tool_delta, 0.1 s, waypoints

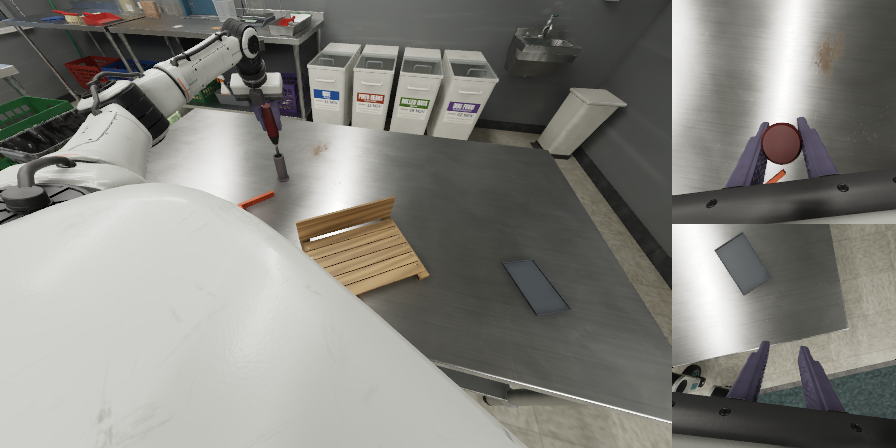R 543 323 15, 11 98 18, 83 0 -56, 40. L -211 368 718, -1 93 35, 100 -1 4, 37. Base. Head 44 51. Camera 579, 0 78 63, 100 0 0

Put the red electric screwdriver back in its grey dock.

R499501500 L485499538500500500484 B500500500
